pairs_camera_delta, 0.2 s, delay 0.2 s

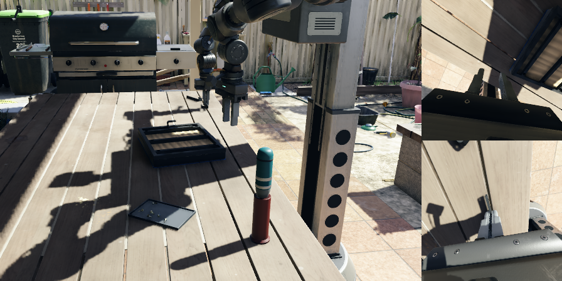R -24 -189 2038, -1 94 34, 98 -6 20, 3. L 59 -63 1241, -2 93 37, -50 -32 80, 34. Base. Camera 543, 2 -94 -34

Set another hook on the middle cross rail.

R: position x=-11 y=-30 z=-55 rotation rx=-2.9 ry=-8.0 rz=+6.2 grip=-2 | L: position x=-38 y=-25 z=+70 rotation rx=+8.6 ry=-17.9 rz=-6.3 grip=+28 | base forward=+0 left=+0 turn_left=+0.0
